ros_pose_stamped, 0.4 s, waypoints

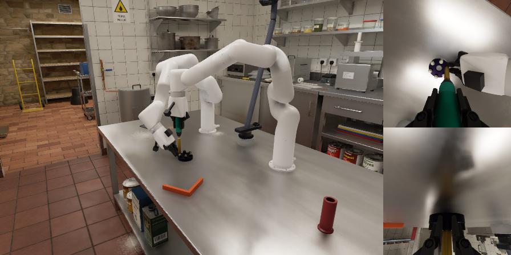R 455 -65 35, -42 54 -73, -79 -61 0, 16. L 439 -45 193, 0 -1 -100, 45 -89 1, 32. Camera 1022 1076 584, -48 -82 -31, -86 51 -2
right_pose: {position: {x: 0.4548, y: -0.0655, z: 0.0349}, orientation: {x: -0.836, y: 0.410, z: 0.328, w: 0.160}}
right_gripper: {position: 0.0156}
left_pose: {position: {x: 0.4393, y: -0.0451, z: 0.1933}, orientation: {x: 0.973, y: 0.232, z: 0.000, w: 0.006}}
left_gripper: {position: 0.0322}

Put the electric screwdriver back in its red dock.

right_pose: {position: {x: 0.4550, y: -0.0659, z: 0.0353}, orientation: {x: -0.836, y: 0.409, z: 0.327, w: 0.161}}
right_gripper: {position: 0.0000}
left_pose: {position: {x: 0.4403, y: -0.0381, z: 0.2432}, orientation: {x: 0.973, y: 0.232, z: -0.002, w: 0.004}}
left_gripper: {position: 0.0000}
